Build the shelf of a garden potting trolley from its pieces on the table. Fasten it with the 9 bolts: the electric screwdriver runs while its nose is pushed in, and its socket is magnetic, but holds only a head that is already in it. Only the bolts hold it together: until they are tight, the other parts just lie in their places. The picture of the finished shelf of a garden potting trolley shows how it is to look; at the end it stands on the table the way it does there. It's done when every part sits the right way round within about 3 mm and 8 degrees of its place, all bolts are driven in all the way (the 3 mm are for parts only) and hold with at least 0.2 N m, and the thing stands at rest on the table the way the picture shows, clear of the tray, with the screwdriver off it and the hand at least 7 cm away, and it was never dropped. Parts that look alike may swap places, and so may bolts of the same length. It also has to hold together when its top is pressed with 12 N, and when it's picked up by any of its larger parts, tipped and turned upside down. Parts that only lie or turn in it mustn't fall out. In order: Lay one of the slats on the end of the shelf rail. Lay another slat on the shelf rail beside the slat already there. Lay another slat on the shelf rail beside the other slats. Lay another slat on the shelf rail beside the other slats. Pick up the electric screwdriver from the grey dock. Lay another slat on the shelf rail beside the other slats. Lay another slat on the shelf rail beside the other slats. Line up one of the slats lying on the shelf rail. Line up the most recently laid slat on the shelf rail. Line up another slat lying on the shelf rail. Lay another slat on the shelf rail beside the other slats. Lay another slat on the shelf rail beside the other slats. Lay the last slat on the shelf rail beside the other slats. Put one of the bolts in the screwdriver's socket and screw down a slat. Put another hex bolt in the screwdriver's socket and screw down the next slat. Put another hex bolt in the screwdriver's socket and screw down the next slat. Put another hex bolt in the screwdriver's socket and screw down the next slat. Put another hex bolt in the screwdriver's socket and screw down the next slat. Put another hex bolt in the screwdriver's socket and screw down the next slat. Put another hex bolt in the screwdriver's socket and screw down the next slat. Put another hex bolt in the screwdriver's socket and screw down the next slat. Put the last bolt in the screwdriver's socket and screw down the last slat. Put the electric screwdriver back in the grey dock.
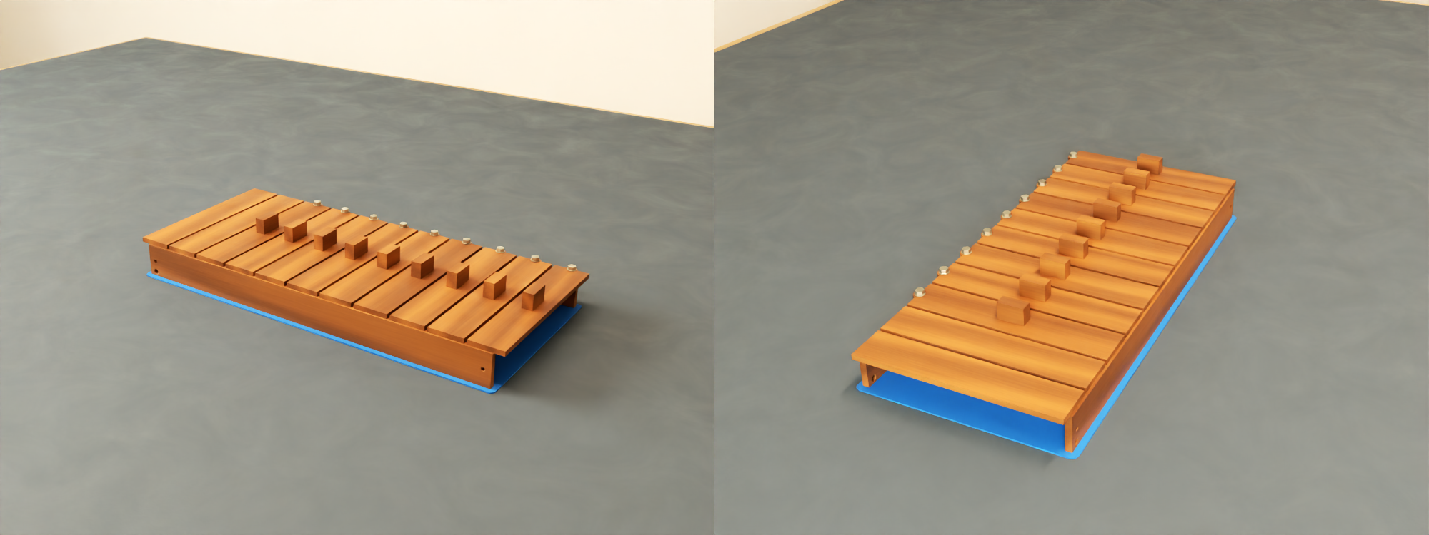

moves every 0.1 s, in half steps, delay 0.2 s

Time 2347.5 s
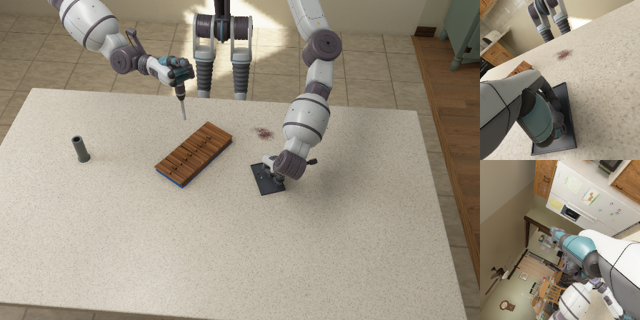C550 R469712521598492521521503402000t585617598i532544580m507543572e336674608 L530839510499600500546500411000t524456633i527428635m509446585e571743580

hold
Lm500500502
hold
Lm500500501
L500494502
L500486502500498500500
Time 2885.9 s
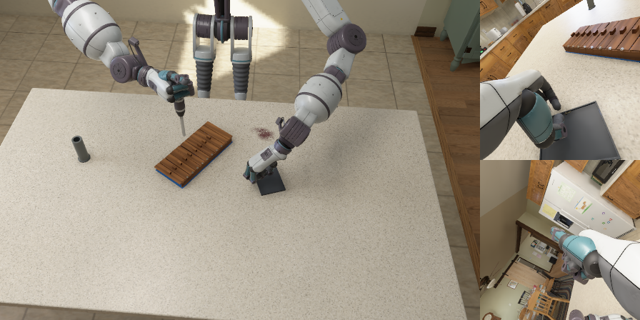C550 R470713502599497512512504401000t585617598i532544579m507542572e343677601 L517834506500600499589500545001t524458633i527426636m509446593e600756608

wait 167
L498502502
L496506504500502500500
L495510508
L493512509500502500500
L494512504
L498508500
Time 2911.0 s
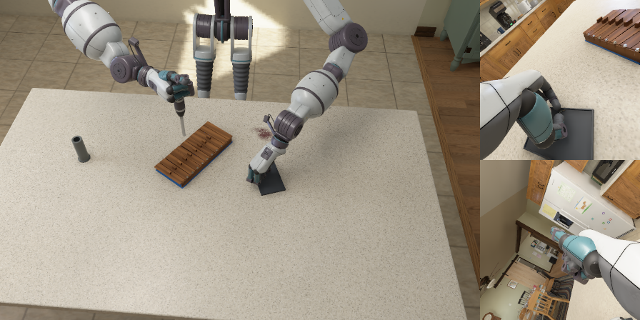C550 R470713502599497512512504401000t585617598i532544579m507542572e343677601 L517838508500600500566500575001t524458633i527426636m509446593e603759615

hold
hold
hold
hold
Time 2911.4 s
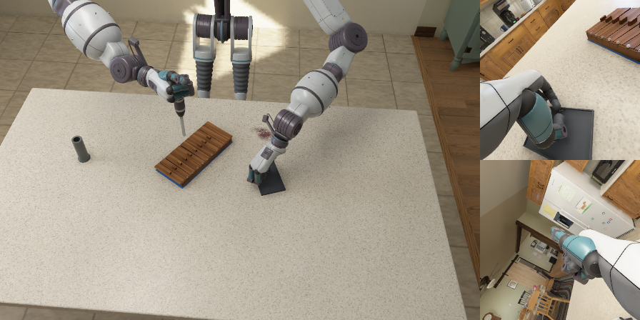C550 R470713502599497512512504401000t585617598i532544579m507542572e343677601 L518838509500600500565500576001t524458633i527426636m509446593e603760616

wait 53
L500500502500492500500
L500500502500484500500
L500500504500480500500
L500498504500480500500
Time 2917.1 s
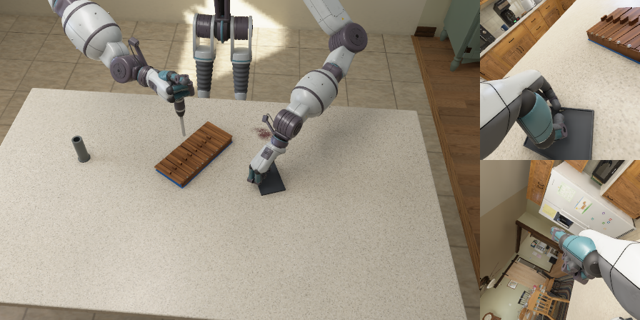C550 R470713502599497512512504401000t585617598i532544579m507542572e343677601 L518838509500600500563500577001t524458633i527426636m509446593e603760616

L500500504500480498500
L502500504498480498500
L501500506498480500500
L502500504500480500500e495512510
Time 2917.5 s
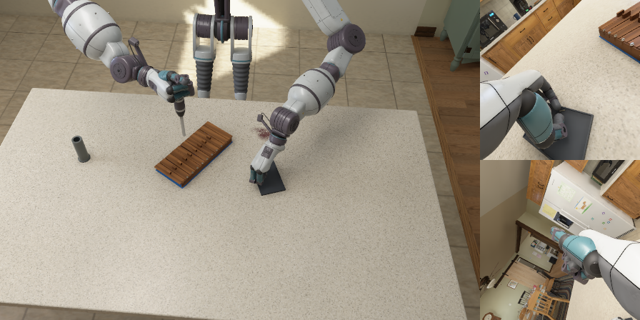C550 R470713502599497512512504401000t585617598i532544579m507542572e343677601 L518838509500600501551500586001t524458633i527426636m509446593e603763619

L500500504500480500500
L500502504500478498500
L500502504500478498500
L500500504500480500500
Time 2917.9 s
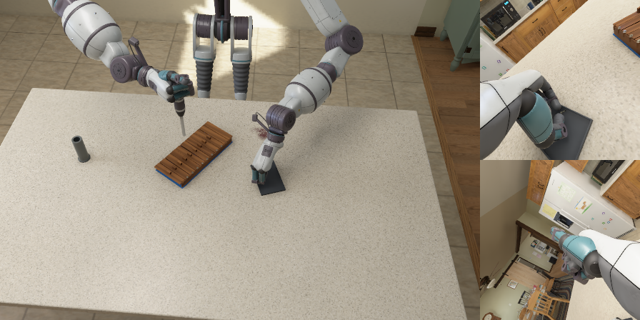C550 R470713502599497512512504401000t585617598i532544579m507542572e343677601 L518838510499600500537500593001t524458633i527426636m509446593e601766622

L500500504500480500500
L500500504500480498500
L501502506500480498500
L501502506500480498500
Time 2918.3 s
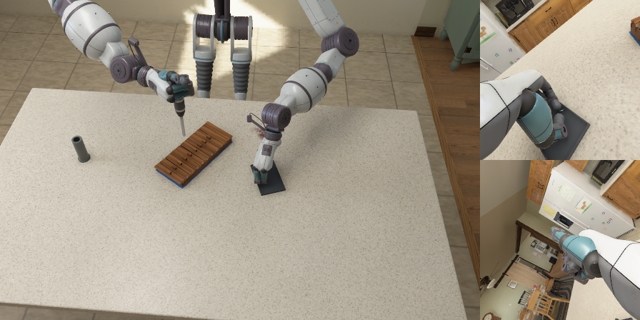C550 R470713502599497512512504401000t585617598i532544579m507542572e343677601 L519838511499600501522500598001t524458633i527426636m509446593e599771625

L500500504500480498500
L498500504498480500500
L499502506500480500500
L500500504500478498500
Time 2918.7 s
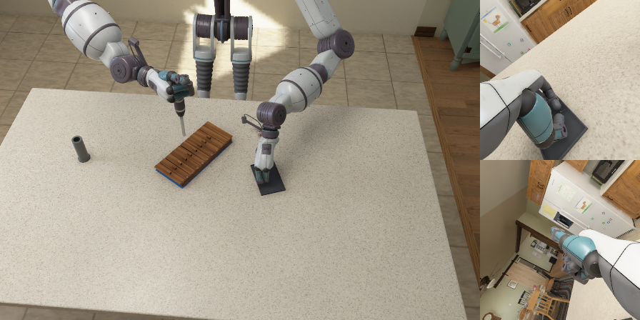C550 R470713502599497512512504401000t585617598i532544579m507542572e343677601 L519838512500600501506499600001t524458633i527426636m509446593e595774626

L500498502500478498500e482512502
L499502506500480498500
L498500504500480498500
L498502504500480500500
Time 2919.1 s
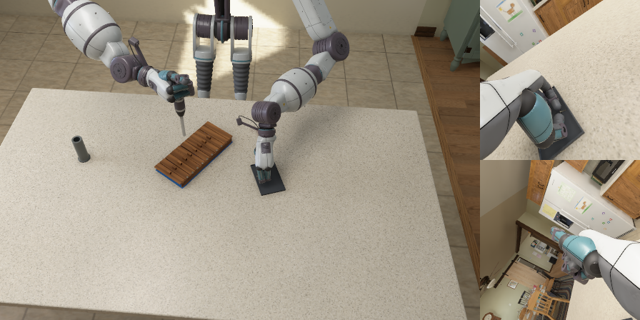C550 R470713502599497512512504401000t585617598i532544579m507542572e343677601 L519838513499600500490499600001t524458633i527426636m509446593e591778628

L498500504500480500500
L500498504500480498500
L498498504500480498500
L498500504500480500500
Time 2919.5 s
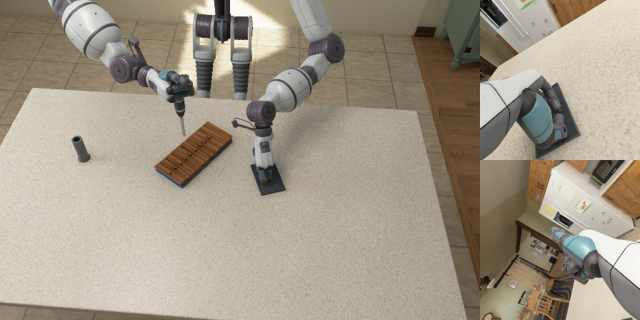C550 R470713502599497512512504401000t585617598i532544579m507542572e343677601 L519839514499600500475499597001t524458633i527426636m509446593e587781629

L498502502500486500500
L498500500500494498500
L500496500
L502490502
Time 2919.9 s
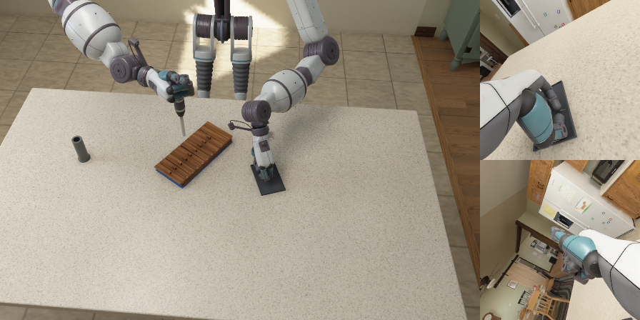C550 R470713502599497512512504401000t585617598i532544579m507542572e343677601 L518839515499600500462499593001t524458633i527426636m509446593e582784629

L504486502500508500500
L506486501500518500500e532480497
L510486501500524500500
L512488501500528502500
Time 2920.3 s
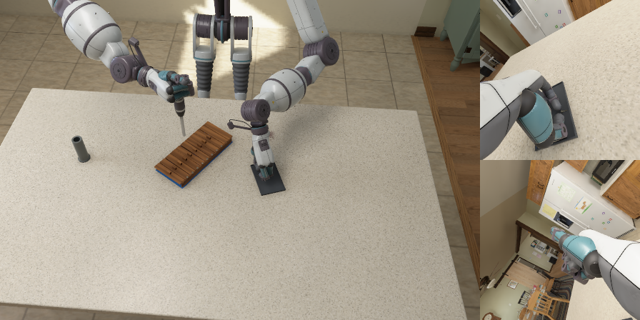C550 R470713502599497512512504401000t585617598i532544579m507542572e343677601 L519837515500600500464500593001t524458633i527426636m509446593e583783629

L510492501500524502500
L506492499500516502500
L502494500500508500500
hold
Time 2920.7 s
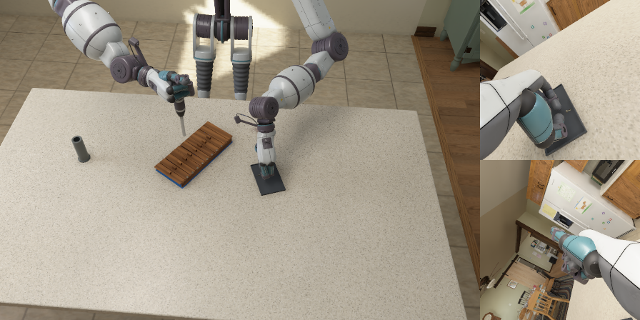C550 R471713502599497512512504401000t585617598i532544579m507542572e343677601 L521835515500600500481500598001t524458633i527426636m509446593e591778629

hold
hold
hold
hold
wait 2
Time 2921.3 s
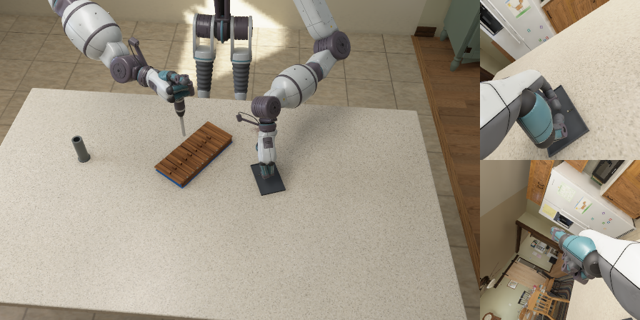C550 R471713502599497512512504401000t585617598i532544579m507542572e343677601 L521834515500600500485500599001t524458633i527426636m509446593e593777629

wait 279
L500500500
L496504498
L490508497500498500500
L483510493500494500500
L483510491500494500500
L485510493500494500500
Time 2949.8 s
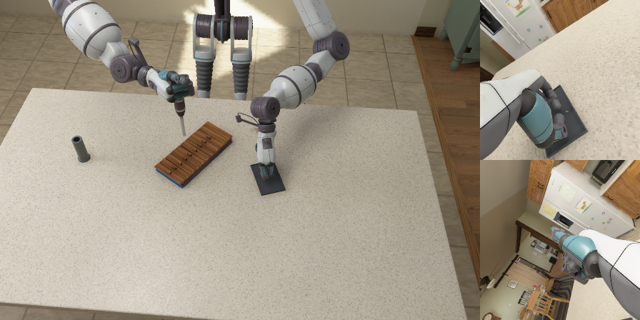C550 R471713502599497512512504401000t585617598i532544579m507542572e343677601 L520835514500600500484500599001t524458633i527426636m509446593e591778629

L488512497
L494512501500498500500
L500510500
L500508500
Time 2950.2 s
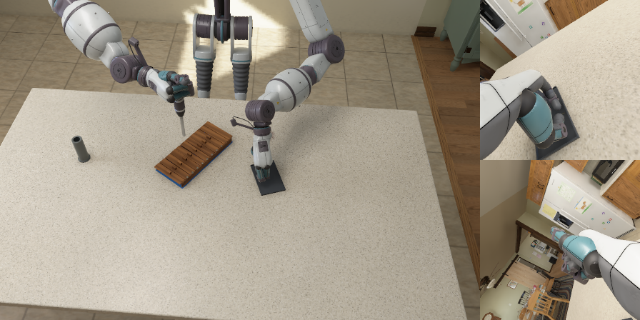C550 R470713502599497512512504401000t585617598i532544579m507542572e343677601 L517837513500600500480500598001t524458633i527426636m509446593e587780628

L500508500
hold
hold
hold
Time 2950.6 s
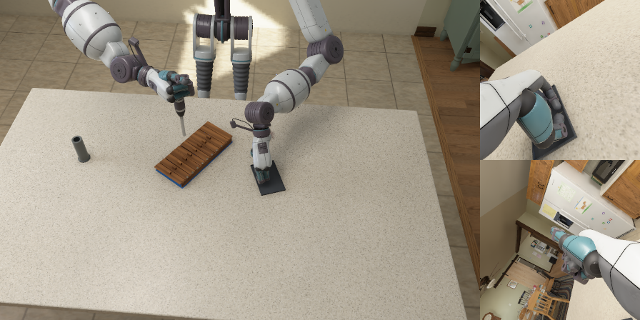C550 R471713502599497512512504401000t585617598i532544579m507542572e343677601 L517839513500600501480499598001t524458633i527426635m509446593e586781628

hold
hold
hold
Li500499500
hold
hold
hold
hold
hold
Li499500501
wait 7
Lt500498500i500501501
Lt500495500i500505501
Lt500495500i500505500
Lt500496500i501505500
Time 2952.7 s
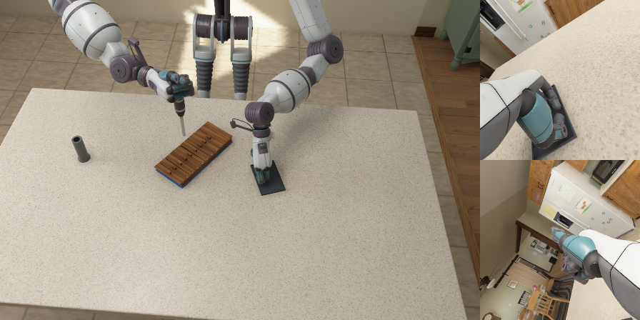C550 R470713502599497512512504401000t585617598i532544579m507542572e343677601 L517839513500600500480500598001t524457633i527426635m509446593e586781628

Lt500496500i501505500
Lt500500499i500501500
Lt500498498i500502498m500500498
Lm500501496
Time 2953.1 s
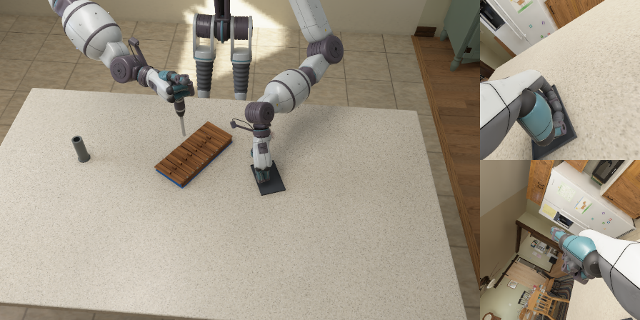C550 R470713502599497512512504401000t585617598i532544579m507542572e343677601 L517839513500600500480500598000t524453634i528432636m509446593e586781628

Lt500498499i500503499
Li500502500m500500496
Lm500500496
Lm500500496
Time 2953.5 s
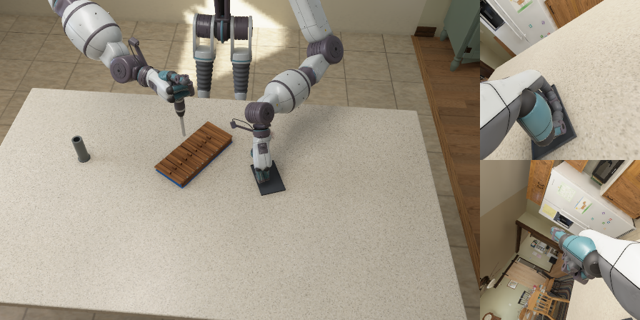C550 R470713502599497512512504401000t585617598i532544579m507542572e343677601 L517840513500600501480499598000t524451632i528434634m509447589e586781628

Lm500500497
Lm500499498
Lm500499498
hold
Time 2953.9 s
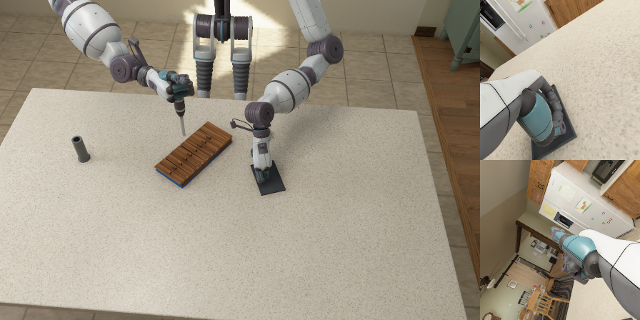C550 R470713502599497512512504401000t585617598i532544579m507542572e343677601 L517839513500600501480500598000t524451632i528434635m509446585e586781628

hold
L500496500
L500490500
L500486502
L500484502
hold
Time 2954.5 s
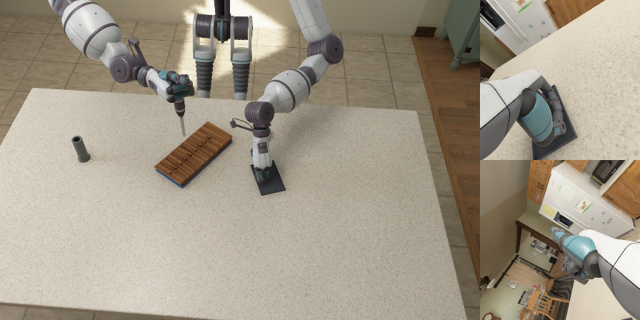C550 R470713502599497512512504401000t585617598i532544579m507542572e343677601 L517838513500600500480500598000t524451632i528434635m509445583e586781628

L500496500
hold
hold
hold
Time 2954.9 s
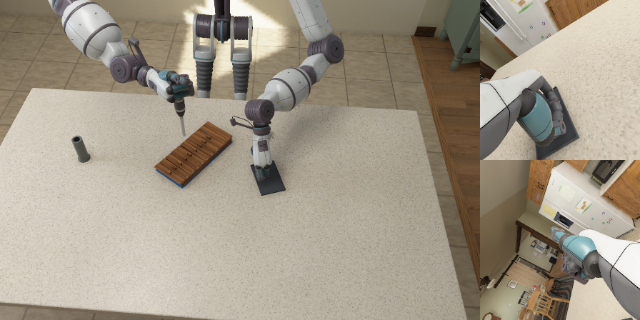C550 R470713502599497512512504401000t585617598i532544579m507542572e343677601 L517836513500600500480500598000t524451632i528434635m509445583e587780628

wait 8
Lt501498500
hold
hold
Li500502499
hold
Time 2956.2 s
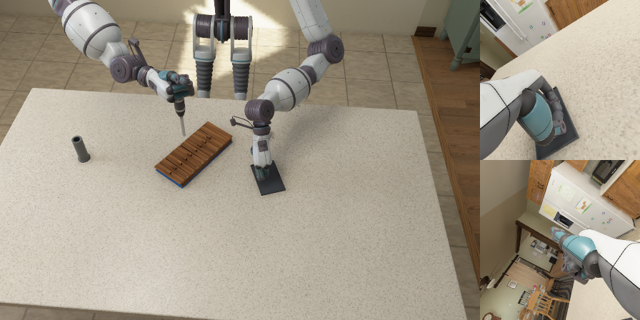C550 R470713502599497512512504401000t585617598i532544579m507542572e343677601 L517836513500600501480499598000t524450633i528434635m509445583e587780627

hold
hold
Lt500498499
hold
hold
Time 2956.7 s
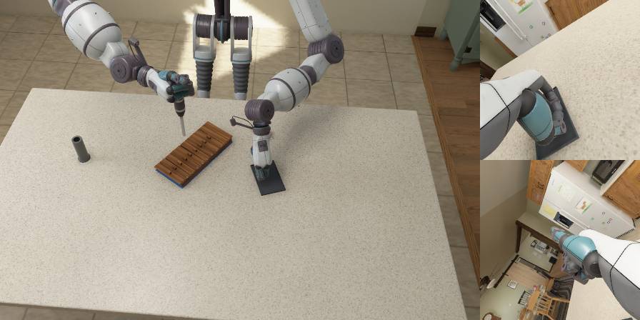C550 R470713502599497512512504401000t585617598i532544579m507542572e343677601 L517836513500600501480499598000t524450633i528434635m509445583e587780627

hold
hold
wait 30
L500500500500504500500
L500500500500510500500
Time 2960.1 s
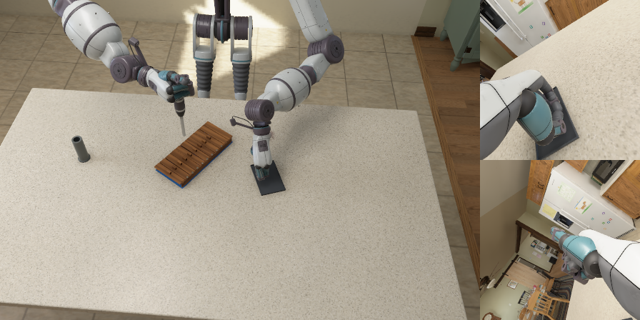C550 R470713502599497512512504401000t585617598i532544579m507542572e343677601 L517836513500600501480499598000t524450633i528434635m509445583e587780627

L502498500500520500500
L504498500500528500500e536476495
L504500500500534502500
L502500500500536502500
